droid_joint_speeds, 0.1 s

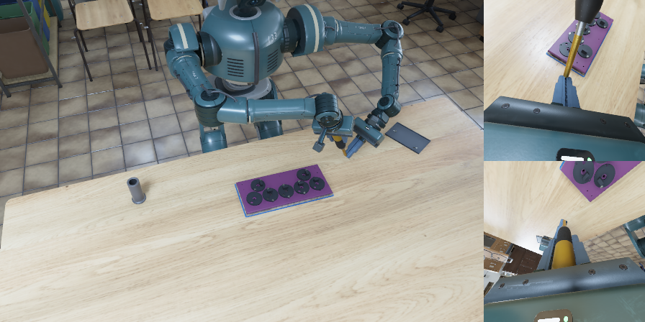R joints 94 -1 -87 70 -68 70 -74, 436 176 224, -17 47 -86, -63 -73 -27, 30. L joints 38 82 -60 111 123 -42 112, 406 261 87, 25 -71 -66, -94 -34 0, 1. Torso joints 345. Base. Camera 1074 -352 1031, -61 20 -77, 31 95 1

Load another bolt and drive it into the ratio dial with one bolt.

[-0.12, 0.05, -0.27, 0.11, 0.02, -0.31, 0.91, 1.00, -0.16, -0.16, -0.15, -0.17, -0.03, 0.18, -0.25, 1.00, 0.126, 0.000, 0.000, 0.00]
